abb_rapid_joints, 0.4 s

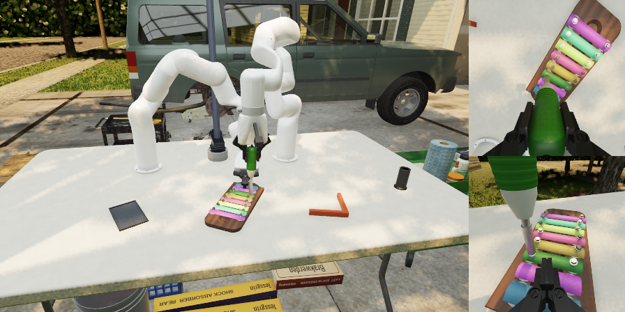R joints 82 37 -2 119 -75 74 155, 341 67 805, 90 -27 -33, -29 -96 0, 0. L joints -32 -17 66 131 19 56 22, 397 77 945, 2 0 -100, 0 -100 0, 35. Camera 1308 -144 1360, -90 16 -41, 17 99 0
T_ROB_R: MoveAbsJ [82.2,36.8,-1.8,118.6,-74.6,74.2,154.6], vmax, fine, tool0;
T_ROB_R: g_MoveTo 0.0;
T_ROB_L: MoveAbsJ [-32.2,-17.4,66.0,131.4,18.6,56.4,22.3], vmax, fine, tool0;
T_ROB_L: g_MoveTo 35.4;

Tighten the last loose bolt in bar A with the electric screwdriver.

T_ROB_R: MoveAbsJ [81.9,37.1,-1.8,118.7,-74.7,73.5,154.7], vmax, fine, tool0;
T_ROB_L: MoveAbsJ [-31.1,-17.6,67.2,128.0,18.8,60.3,25.3], vmax, fine, tool0;
T_ROB_L: g_MoveTo 0.0;
